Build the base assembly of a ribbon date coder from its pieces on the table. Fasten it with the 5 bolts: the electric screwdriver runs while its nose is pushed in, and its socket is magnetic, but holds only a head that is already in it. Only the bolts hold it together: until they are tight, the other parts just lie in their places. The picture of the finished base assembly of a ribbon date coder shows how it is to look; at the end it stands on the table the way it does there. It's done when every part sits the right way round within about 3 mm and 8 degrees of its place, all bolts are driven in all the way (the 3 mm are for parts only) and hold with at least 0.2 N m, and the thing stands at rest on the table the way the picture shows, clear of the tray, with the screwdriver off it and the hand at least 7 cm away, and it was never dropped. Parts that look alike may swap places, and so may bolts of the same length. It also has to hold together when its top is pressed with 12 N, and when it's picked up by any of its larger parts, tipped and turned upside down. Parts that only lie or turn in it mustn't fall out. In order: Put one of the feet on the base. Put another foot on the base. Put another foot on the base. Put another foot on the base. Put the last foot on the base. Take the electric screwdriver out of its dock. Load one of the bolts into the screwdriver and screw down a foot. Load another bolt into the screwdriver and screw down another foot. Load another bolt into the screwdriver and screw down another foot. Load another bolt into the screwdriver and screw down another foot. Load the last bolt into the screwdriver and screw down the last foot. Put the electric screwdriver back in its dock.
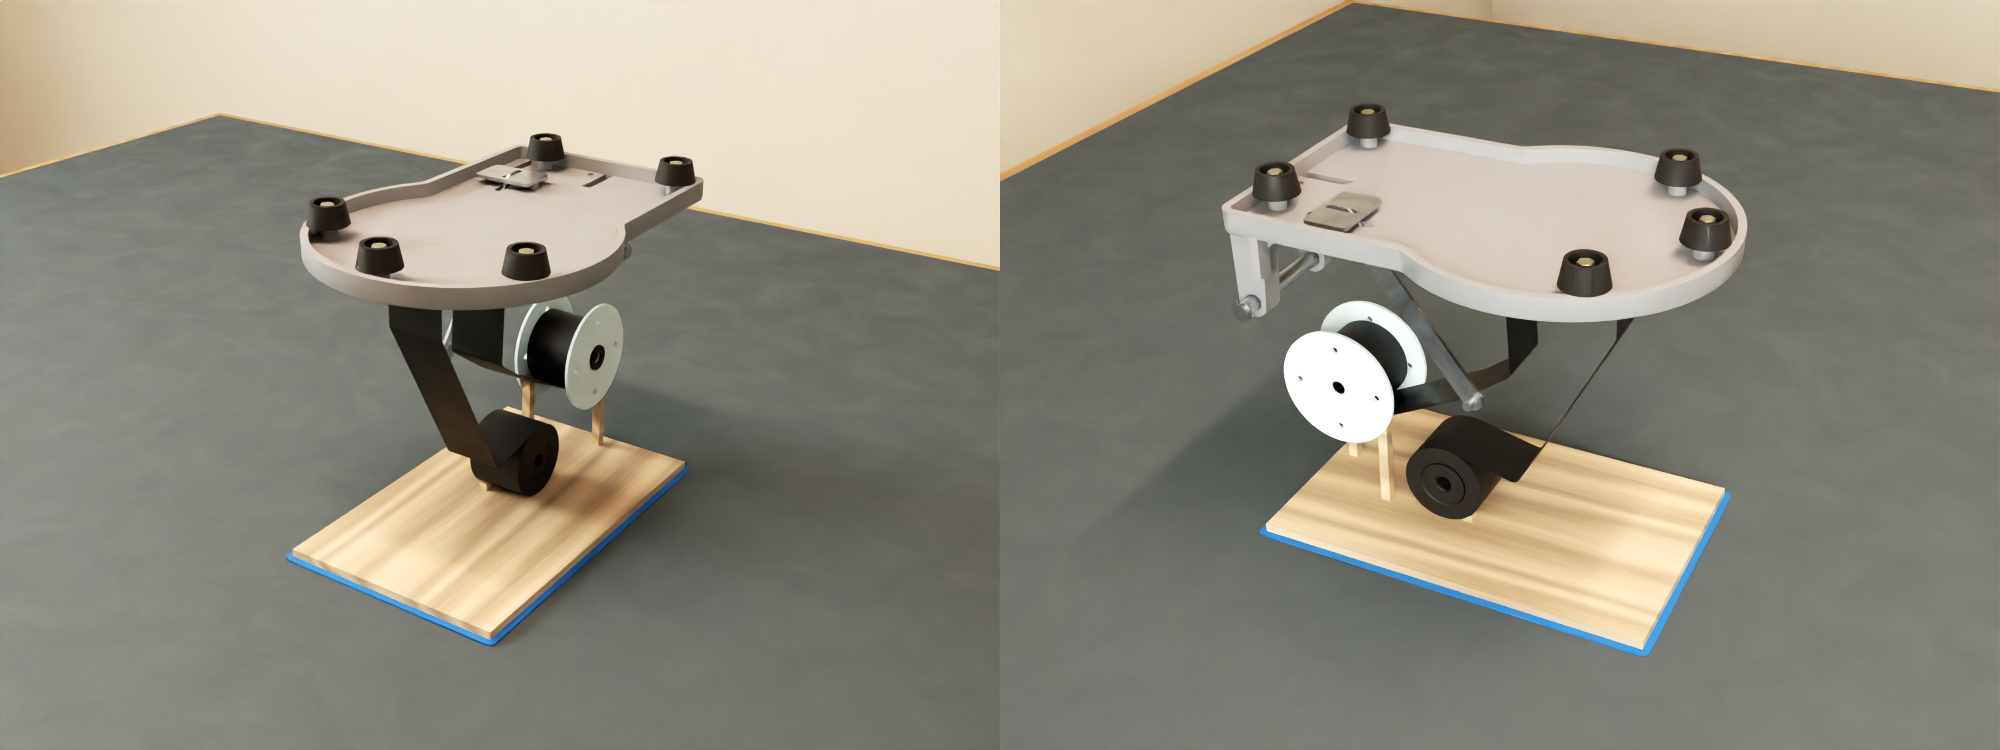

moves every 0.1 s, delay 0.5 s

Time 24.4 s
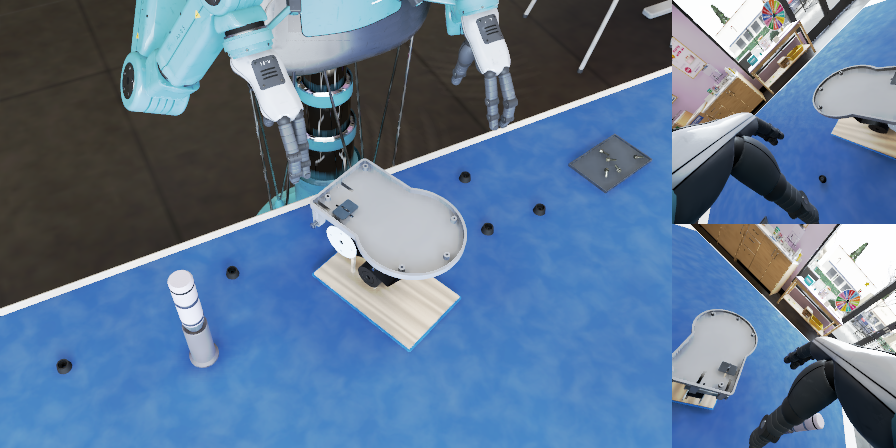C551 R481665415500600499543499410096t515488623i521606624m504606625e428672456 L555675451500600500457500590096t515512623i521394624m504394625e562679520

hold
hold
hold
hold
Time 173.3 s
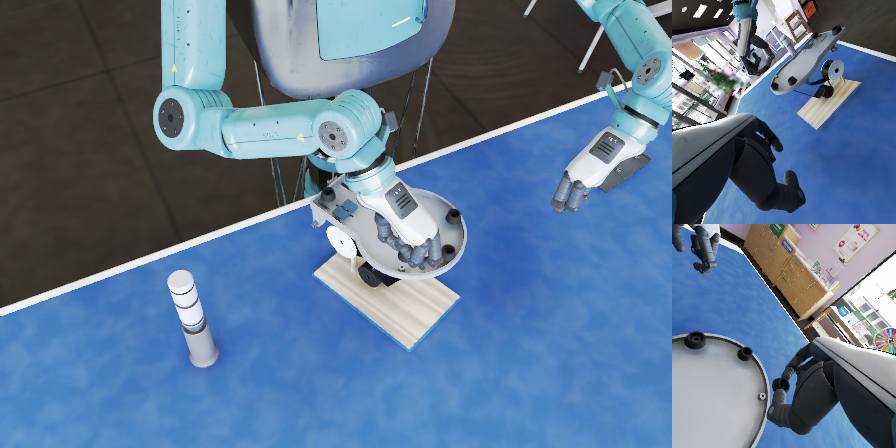C551 R523690386500600500571500430009t517530607i519562609m506545563e445668434 L591698418500600500576500565021t517478606i517428608m506457574e611655502

R500500500
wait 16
R500502500
R499504500
R499506499
R499506499
R500505499
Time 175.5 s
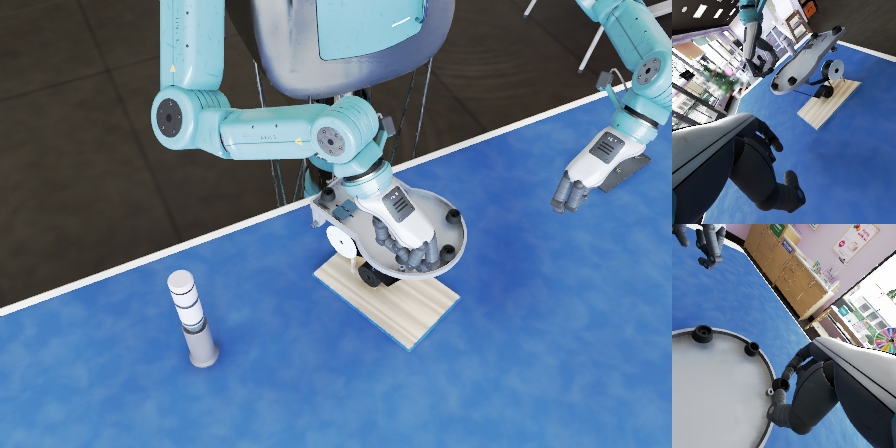C551 R522693387500600500571500430009t517530607i519562609m506545563e444669436 L591698418500600500576500565021t517478606i517428608m506457574e611655502

R500505500
R500506501
R500506501
R500504500
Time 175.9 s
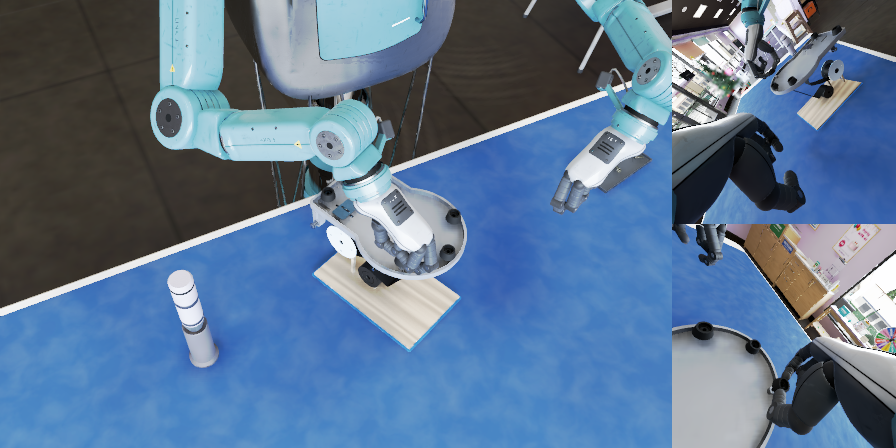C551 R522695386500600499571500430009t517530607i519562609m506545563e444670436 L591698418500600500576500565021t517478606i517428608m506457574e611655502

R499503500
R499502500
R500502500
R500502500
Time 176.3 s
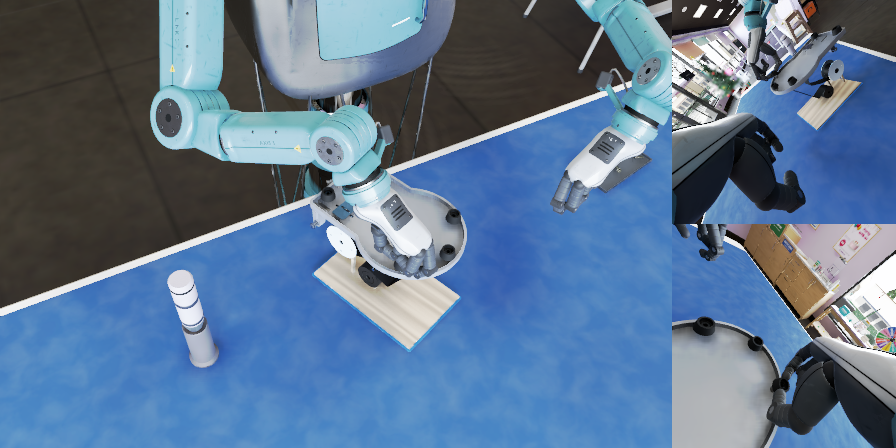C551 R522697386500600500571500430009t517530607i519562609m506545563e444670437 L591698418500600500576500565021t517478606i517428608m506457574e611655502

R500502500t501503497i501493496
R500500500
hold
hold
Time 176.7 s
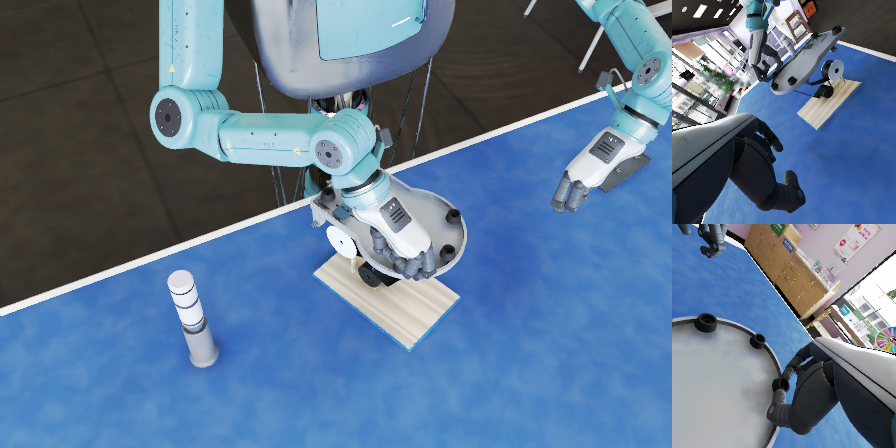C551 R522698386500600500571500430009t517530607i519562609m506545563e443671437 L591698418500600500576500565021t517478606i517428608m506457574e611655502

Rt499503498
hold
hold
hold
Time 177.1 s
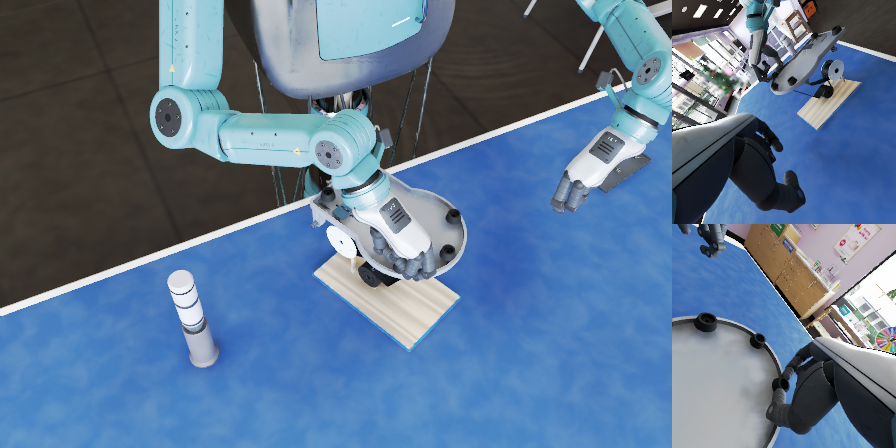C551 R522698386500600500571500430009t518530607i519562609m506545563e443671437 L591698418500600500576500565021t517478606i517428608m506457574e611655502

hold
hold
hold
hold
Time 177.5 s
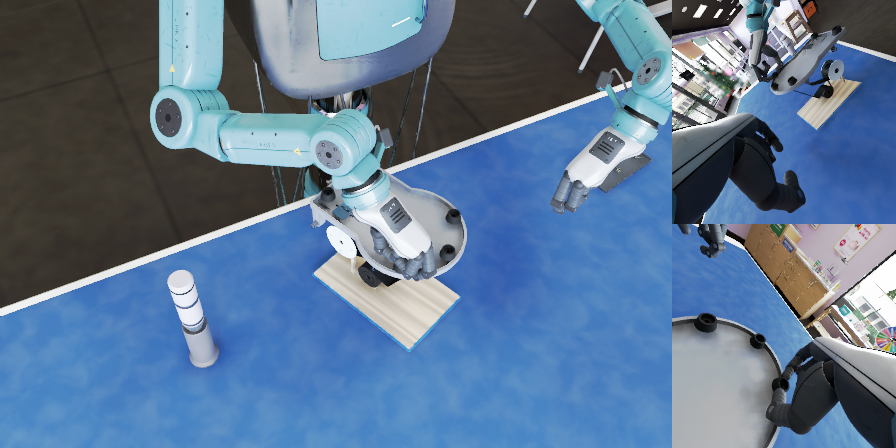C551 R522698387500600500571500430009t518530607i519562609m506545563e443671437 L591698418500600500576500565021t517478606i517428608m506457574e611655502

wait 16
Rt499503497
hold
hold
hold
hold
hold
hold
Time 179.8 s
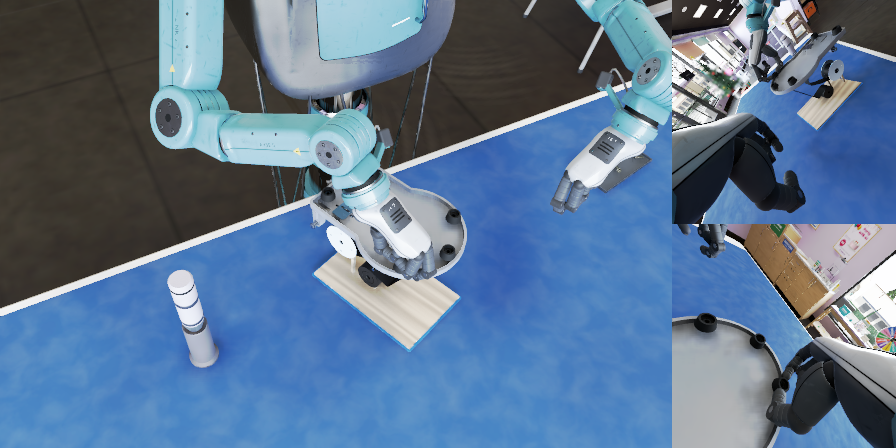C551 R522698386500600499571500430009t518530607i519562609m506545563e443671437 L591698418500600500576500565021t517478606i517428608m506457574e611655502

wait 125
Rt500503498i501494497
Rt500501499i500497499
Rt500499500i500501500
hold
Rt500498500i500502500
Rt500497500i500503500
Rt500496500i500504500
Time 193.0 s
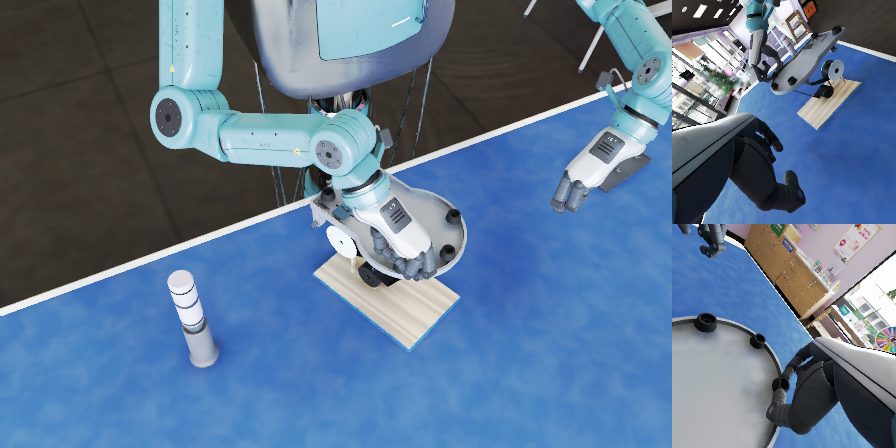C551 R522698386500600499571500430009t518530607i519562609m506545563e443671437 L591698418500600500576500565021t517478606i517428608m506457574e611655502

Rt499494500i499507499m500499505
Rt499497500m500498507
Rm500499508
Ri499501500m500500506
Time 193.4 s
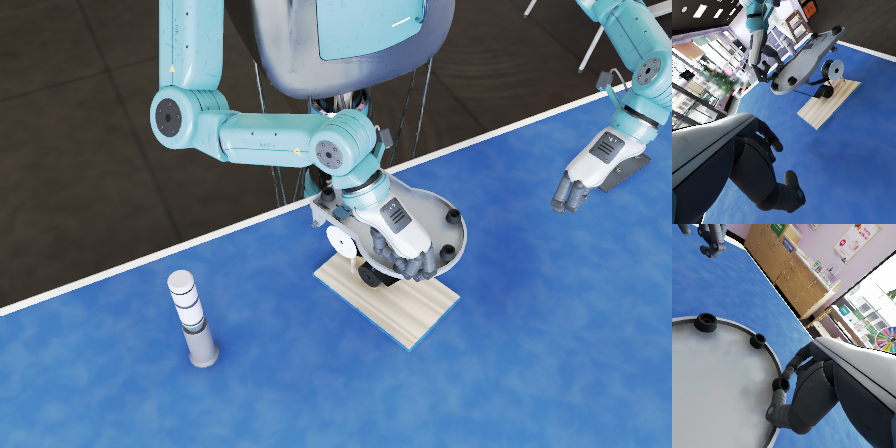C551 R522698386500600500571500430011t518528607i518563609m506545563e443671437 L591698418500600500576500565021t517478606i517428608m506457574e611655502

R500496500m500500505
R500489500
R498484500
R494482499500502500500
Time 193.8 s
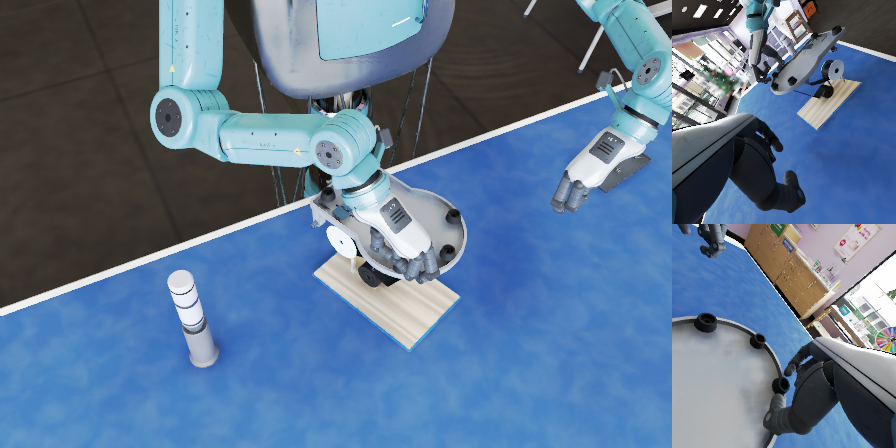C551 R522698386500600500571500430019t517523607i518570608m506543568e443671437 L591698418500600500576500565021t517478606i517428608m506457574e611655502

R483483497500507500500
R471485495500512500500
R462488495501515500500
R458490494501516500500
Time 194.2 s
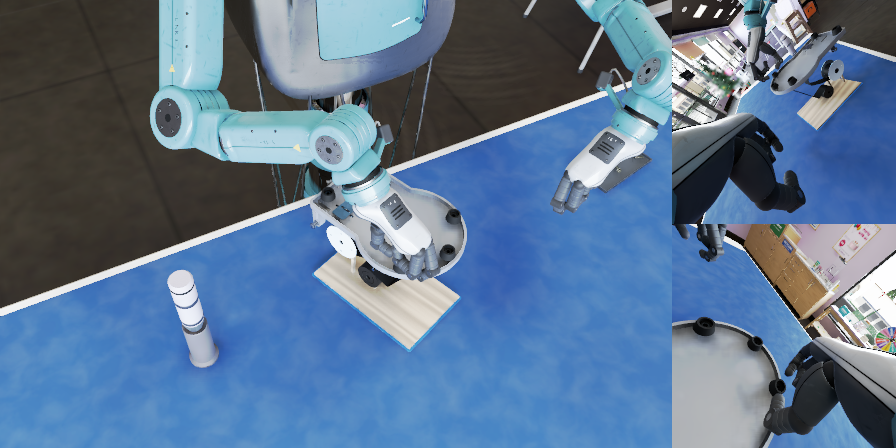C551 R522695386500600499571500430019t517523607i517571608m506543574e444670437 L591698418500600500576500565021t517478606i517428608m506457574e611655502

R456491494500517500500
R455491494500518501500
R454492494500518501500
R454493494500518501500
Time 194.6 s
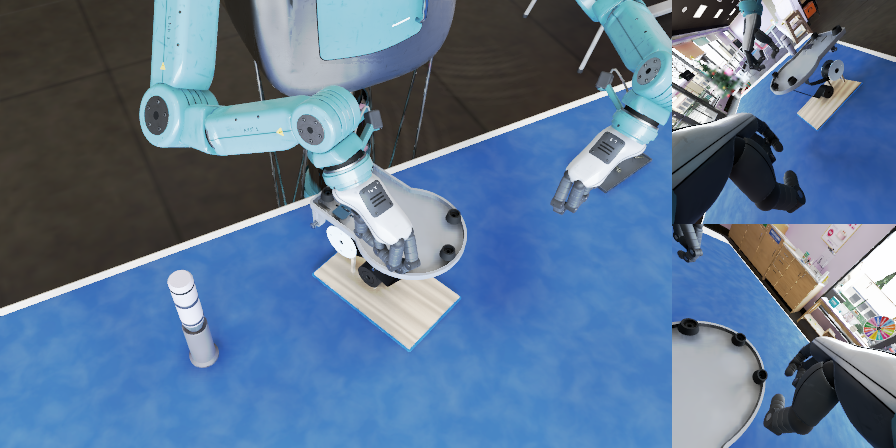C551 R513689385500600499562499422019t517523607i517571608m506543574e440669436 L591698418500600500576500565021t517478606i517428608m506457574e611655502

R454493495500518500500
R454493495500518500500
R454494495500517501500
R455495496500517501500
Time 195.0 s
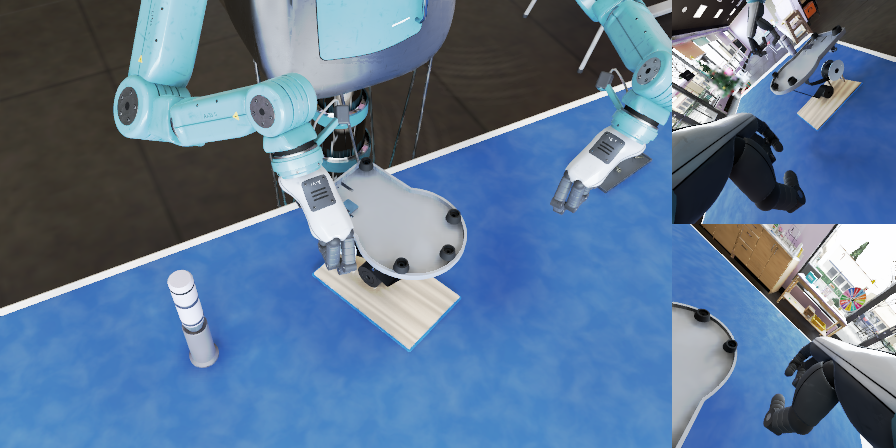C551 R494685383500600500540500409019t517523607i517571608m506543574e429669440 L591698418500600500576500565021t517478606i517428608m506457574e611655502

R457496496500518500500
R457497496500518501500
R460498495500516501500
R464499495500514501500
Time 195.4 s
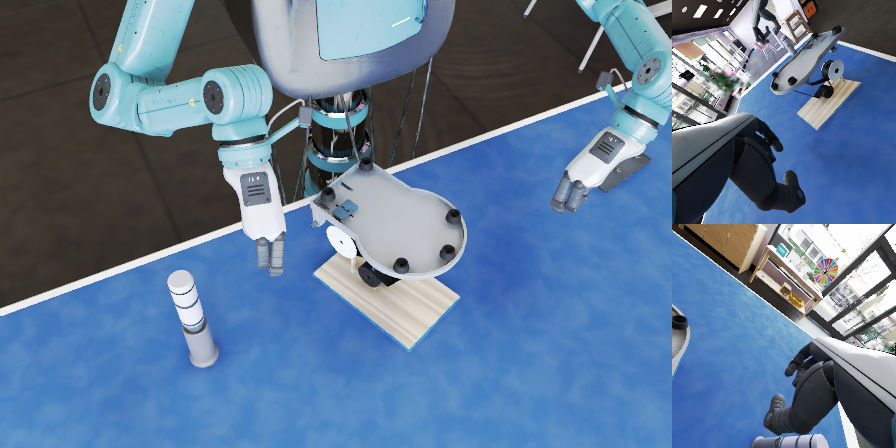C551 R474682381501600500515499401019t517523607i517571608m506543574e419668444 L591698418500600500576500565021t517478606i517428608m506457574e611655502

R472501496500511500500
R481503497500507500500
R490503498500504501500
hold
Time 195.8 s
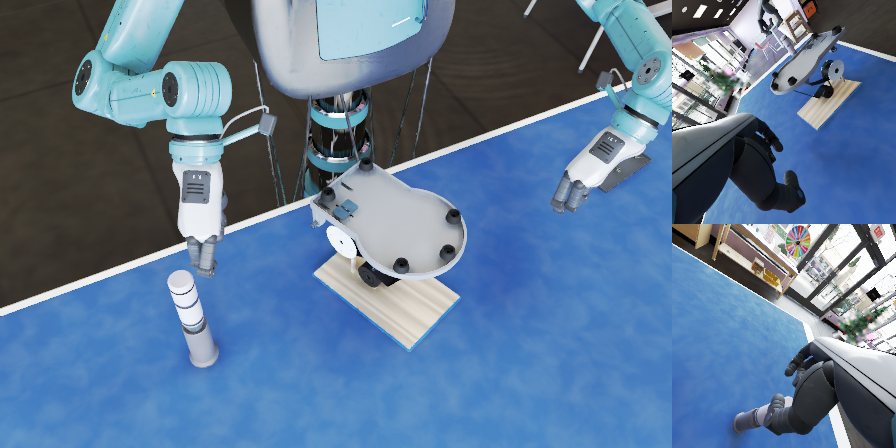C551 R456680380500600499490499401019t517523607i517571608m506543574e412666449 L591698418500600500576500565021t517478606i517428608m506457574e611655502

hold
hold
hold
hold
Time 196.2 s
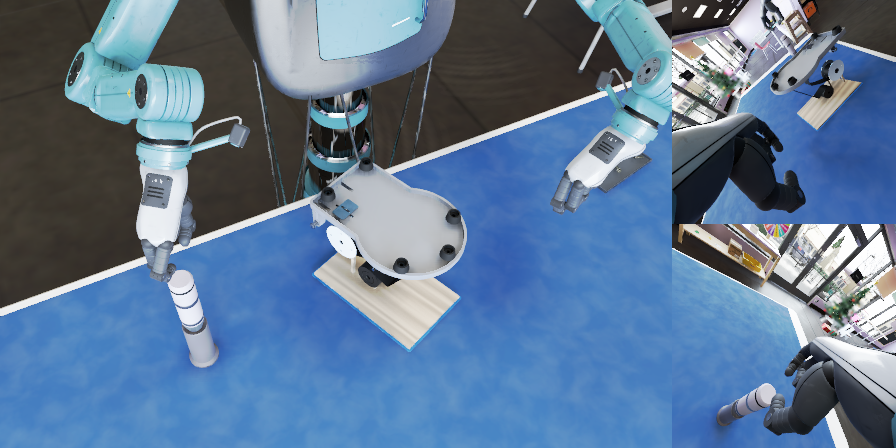C551 R445681378500600500476500403019t517523607i517571608m506543574e409666453 L591698418500600500576500565021t517478606i517428608m506457574e611655502

Rt501497504i500504506m499500505
Rt501488514i501516515m499507525
Rt500475517i502527516m499532545
Rt500471511i505525509m502557543
Rt500477503i503512502m503557526
Rt498488499m500533507
Rt498495499i503504500m500514500
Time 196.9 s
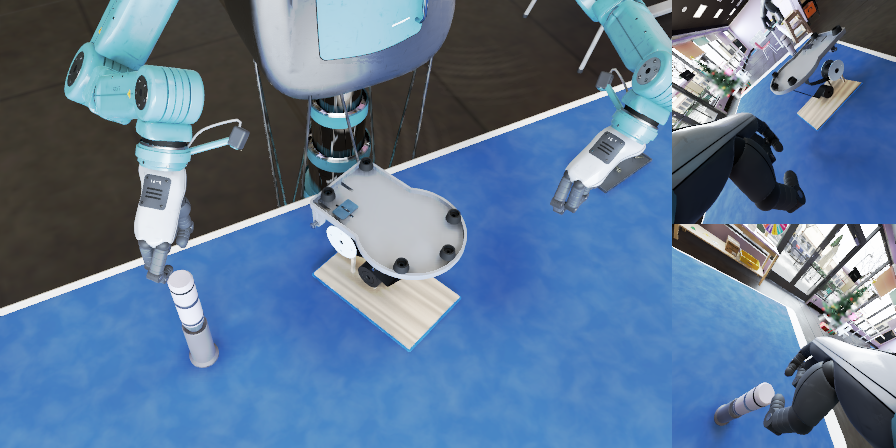C551 R445681378499600500475499403020t517523608i517572610m506543575e408666453 L591698418500600500576500565021t517478606i517428608m506457574e611655502

Rm499505499
hold
hold
hold
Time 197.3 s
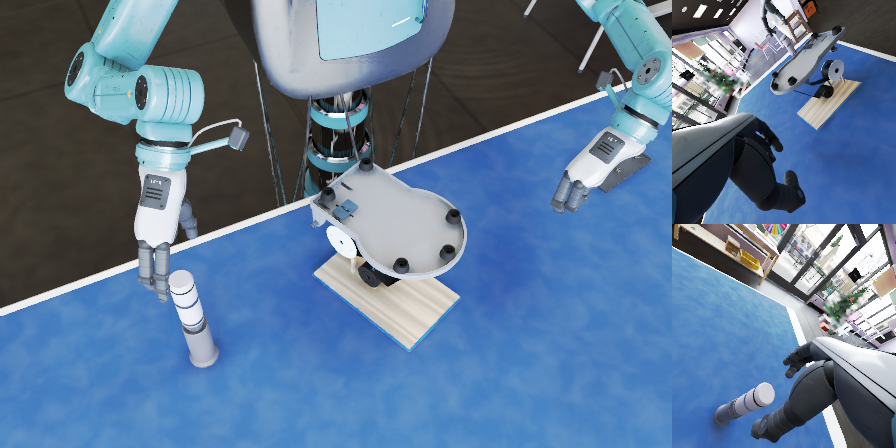C551 R445681378499600500475499403089t517493624i521602625m507592626e408666453 L591698418500600500576500565021t517478606i517428608m506457574e611655502

hold
hold
hold
hold
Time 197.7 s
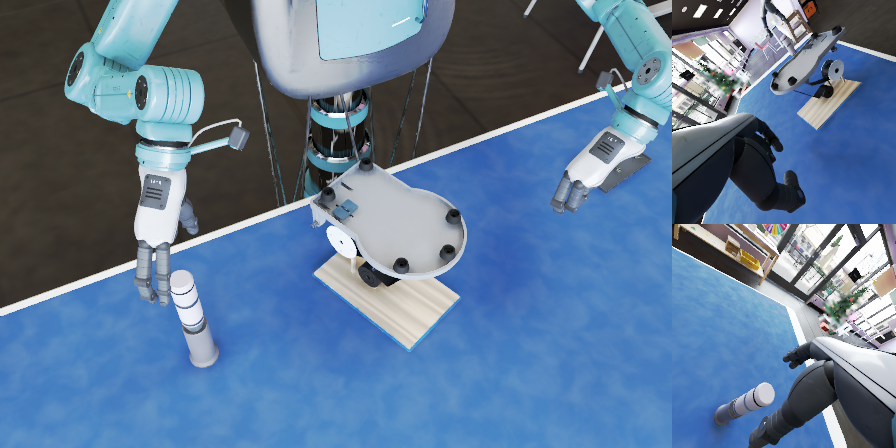C551 R445681378499600500475499403096t515488623i524606624m506606625e408666453 L591698418500600500576500565021t517478606i517428608m506457574e611655502

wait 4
R500502500t500507501i500493501m500497500
R499509499t500513501i500488501m500491500
R499518499t500514501i500485501m500487500
R499523500t500506500i500494500m500488500
R500524500t499504500i500496500m500495500
R500523500t500503500i500499500
R500522501t500508500i500496500m500499500
R500521501t500511500i500495500m500496500
R500521500t500499500i500499500m500497500
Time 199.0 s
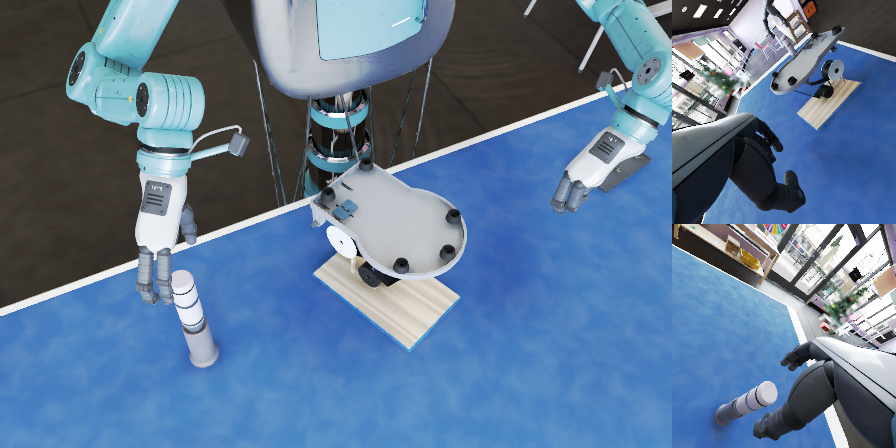C551 R444683378499600500475499403086t516498624i524596625m506600625e409667454 L591698418500600500576500565021t517478606i517428608m506457574e611655502

R500520500
R500520500i500502500
R500517501
R500514501i500501500
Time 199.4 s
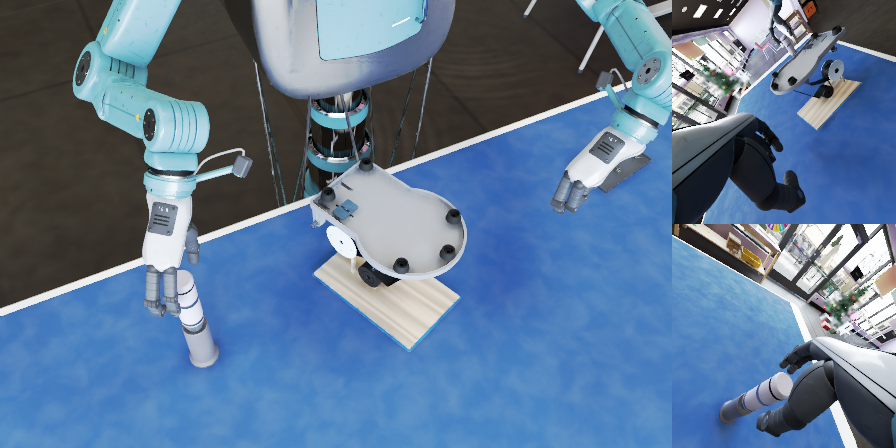C551 R444694378499600500475500403071t515505624i524590625m506592625e409669459 L591698418500600500576500565021t517478606i517428608m506457574e611655502

R500508500
hold
hold
hold
